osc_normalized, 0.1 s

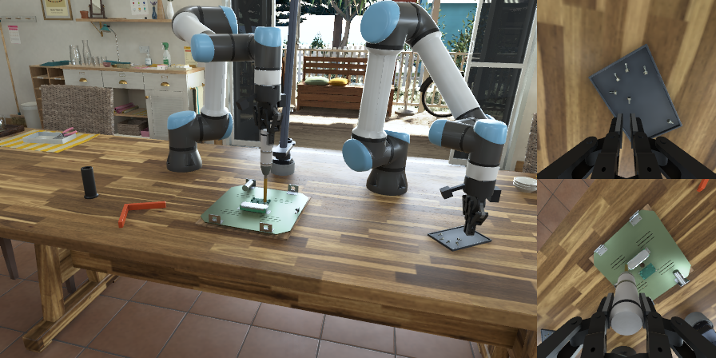R 431 48 1032, 2 -1 -100, -68 -73 -1, 35. L 415 640 813, 0 1 -100, -99 -15 -1, 10. Camera 1522 347 1338, -90 -24 -37, -26 96 1

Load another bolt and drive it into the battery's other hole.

[0.000, 0.000, 0.000, 0.000, 0.000, 0.000, 0.46, 0.000, 0.000, 0.000, 0.000, 0.000, 0.000, 0.77]
